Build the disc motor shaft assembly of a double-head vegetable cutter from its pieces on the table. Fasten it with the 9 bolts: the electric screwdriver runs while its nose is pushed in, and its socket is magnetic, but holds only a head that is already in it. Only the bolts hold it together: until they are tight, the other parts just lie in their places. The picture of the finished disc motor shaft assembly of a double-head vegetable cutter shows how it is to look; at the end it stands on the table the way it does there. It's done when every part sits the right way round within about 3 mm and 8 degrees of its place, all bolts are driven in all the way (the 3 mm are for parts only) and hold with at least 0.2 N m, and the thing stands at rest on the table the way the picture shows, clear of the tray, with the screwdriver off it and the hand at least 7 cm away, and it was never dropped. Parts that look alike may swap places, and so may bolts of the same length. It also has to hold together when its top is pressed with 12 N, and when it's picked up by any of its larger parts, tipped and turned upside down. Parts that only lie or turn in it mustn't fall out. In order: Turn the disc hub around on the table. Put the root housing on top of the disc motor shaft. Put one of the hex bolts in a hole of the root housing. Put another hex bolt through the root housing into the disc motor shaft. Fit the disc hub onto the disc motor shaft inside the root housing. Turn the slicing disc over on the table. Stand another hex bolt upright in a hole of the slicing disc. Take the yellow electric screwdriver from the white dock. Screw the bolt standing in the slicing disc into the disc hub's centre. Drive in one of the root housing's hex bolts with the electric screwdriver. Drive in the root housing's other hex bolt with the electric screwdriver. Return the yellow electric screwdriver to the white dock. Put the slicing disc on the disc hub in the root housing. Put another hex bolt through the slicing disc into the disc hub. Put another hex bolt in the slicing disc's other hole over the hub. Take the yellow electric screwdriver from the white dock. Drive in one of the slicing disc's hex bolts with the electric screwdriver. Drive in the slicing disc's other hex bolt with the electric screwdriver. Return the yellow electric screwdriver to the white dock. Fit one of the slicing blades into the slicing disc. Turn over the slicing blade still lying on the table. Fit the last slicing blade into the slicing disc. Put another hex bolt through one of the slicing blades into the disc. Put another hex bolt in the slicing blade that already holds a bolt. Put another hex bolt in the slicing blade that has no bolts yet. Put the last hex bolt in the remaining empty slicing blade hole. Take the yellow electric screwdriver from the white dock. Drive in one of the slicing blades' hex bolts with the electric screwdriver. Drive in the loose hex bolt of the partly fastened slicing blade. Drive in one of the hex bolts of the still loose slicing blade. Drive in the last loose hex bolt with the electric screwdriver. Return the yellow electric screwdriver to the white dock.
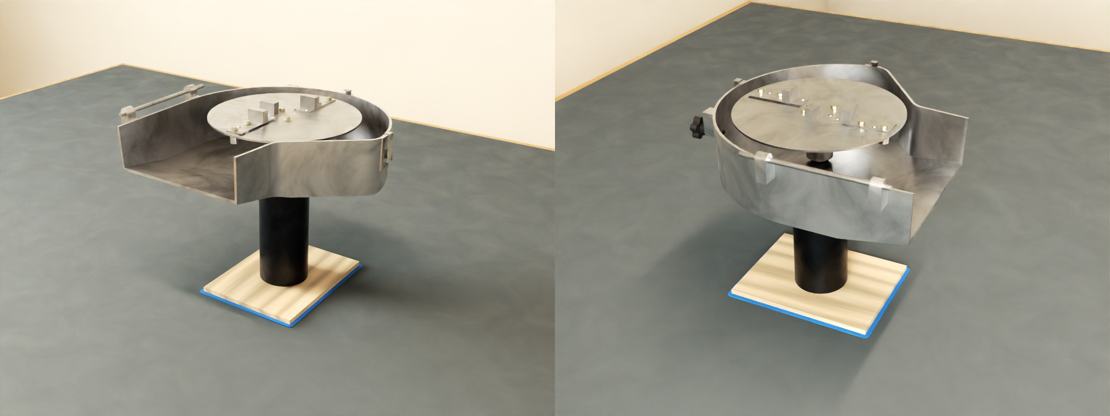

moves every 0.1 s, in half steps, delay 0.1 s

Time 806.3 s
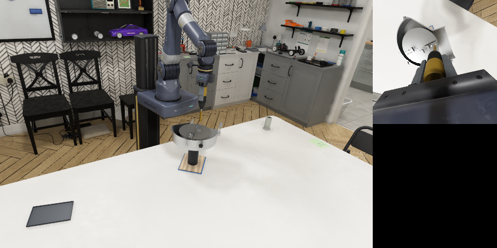C528 R521609526500600500533500594036e484510590

R501498475
R500512484
R498512492
hold
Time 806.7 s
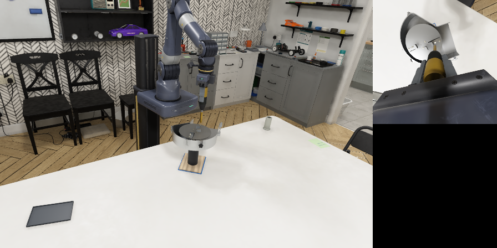C528 R521610521499600501533500594036e486510586

hold
hold
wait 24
R493500506
R484502512
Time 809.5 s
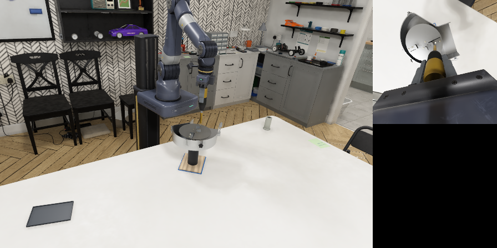C528 R521610521500600500533500594036e486511586

R481506515
R483510514
R488512511
R493510506
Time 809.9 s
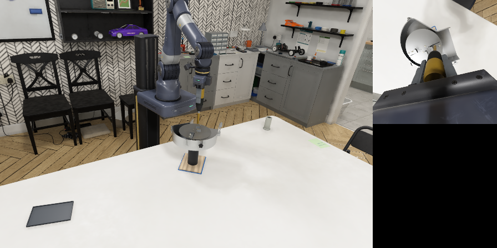C528 R517612524500600500533500594036e484510588

R498508502
R500508502
R500504502
hold
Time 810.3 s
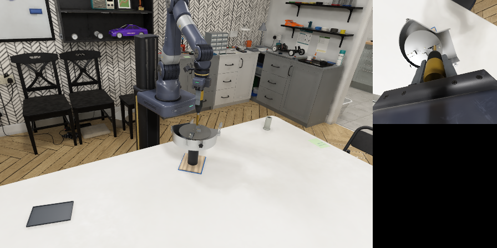C528 R517615524499600500533500594036e485510587

R502498500
hold
R502498498
R502496498
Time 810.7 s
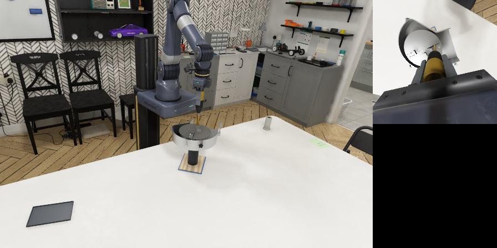C528 R517615524499600500533500594036e485510587

R502498498
R502498500
R502498500
hold
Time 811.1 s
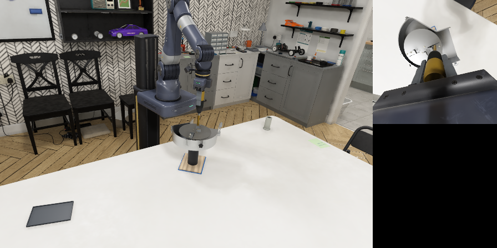C528 R518615524500600500533500594036e485510586

R498496500
R498494500
R498490502
R498484502
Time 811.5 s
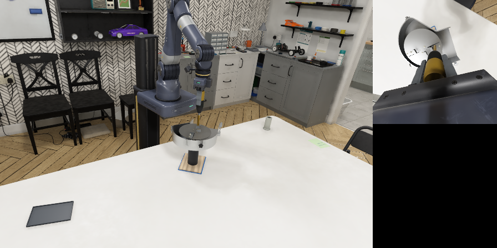C528 R518614524500600500533500594036e485510586

R503480497
R510478490
R511482487
R510486488
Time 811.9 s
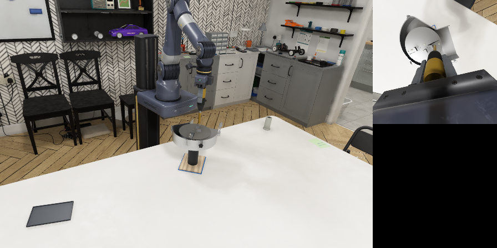C528 R520611523499600500533500594036e485510587

R505490493
R502494498
hold
hold
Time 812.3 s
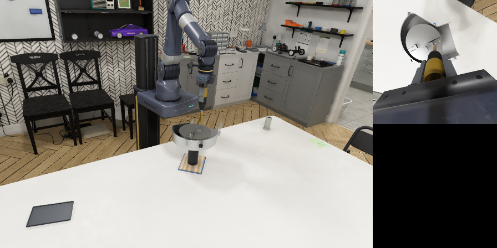C528 R521609521499600500533500594036e486510586

hold
hold
hold
hold
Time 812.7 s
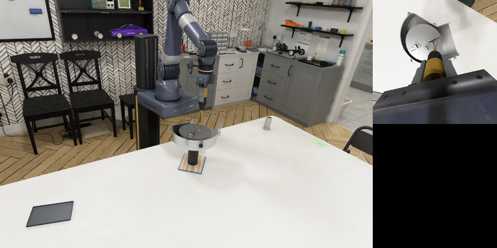C528 R521609521499600500533500594036e486510586

hold
hold
hold
hold
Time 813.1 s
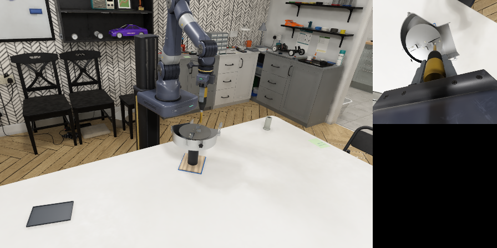C528 R521609521499600500533500594036e486510586

hold
hold
hold
hold
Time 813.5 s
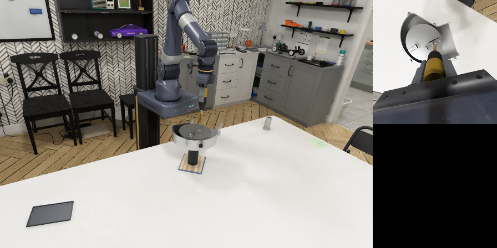C528 R521609521500600500533500594036e486510586

hold
hold
hold
hold
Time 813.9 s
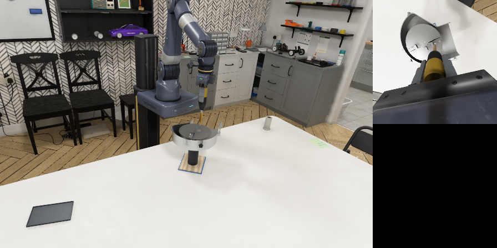C528 R521609521500600500533500594036e486510586

hold
hold
hold
hold
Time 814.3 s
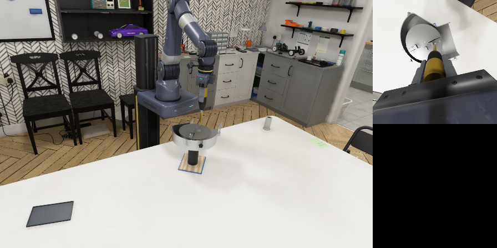C528 R521609521499600500533500594036e486510586

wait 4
R498498500
R497506503
R493512506
R494512508
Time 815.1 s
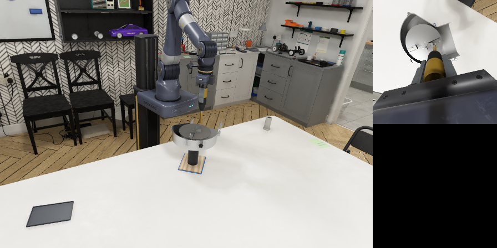C528 R520611521500600500533500594036e486510586

R495510505
R497508503
R498506500
R498504500
